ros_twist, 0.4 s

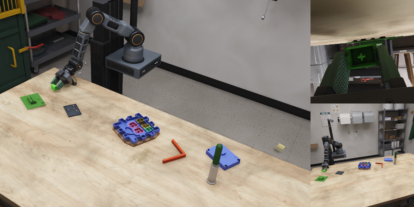R -195 -498 800, -16 -84 -53, 99 -17 -4, 43. Base. Camera 1252 -1846 1964, -39 74 -55, 85 51 8

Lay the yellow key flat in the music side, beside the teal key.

twist: {linear: {x: 0.025, y: -0.006, z: 0.009}, angular: {x: -0.02, y: 0.67, z: 0.77}}
gripper: {position: 0.033}
cmd_vel: {linear: {x: 0.000, y: 0.000}, angular: {z: 0.000}}
